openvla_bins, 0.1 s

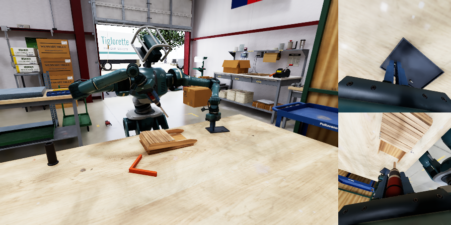R -80 -72 1016, 51 69 51, -81 17 57, 30. L 309 121 1272, -1 95 30, 80 -17 57, 6. Base. Camera 512, 1 -95 -30

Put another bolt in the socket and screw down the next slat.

128 128 128 128 128 128 0 128 128 128 128 128 128 30 128 128 128
